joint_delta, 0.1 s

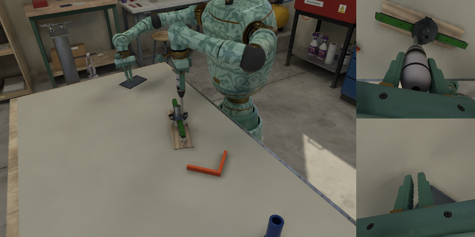R joints 86 53 -84 82 -103 85 -68, 560 -281 81, 1 38 -93, 93 -35 -14, 9. L joints 110 47 -86 111 -122 121 10, 471 206 242, -1 0 -100, -23 -97 0, 36. Torso joints 253. Base. Camera 908 1126 779, -34 -75 -57, -90 44 -5

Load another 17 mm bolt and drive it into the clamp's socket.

R549489432500398533420501 L500501500500501501499465 B500500500
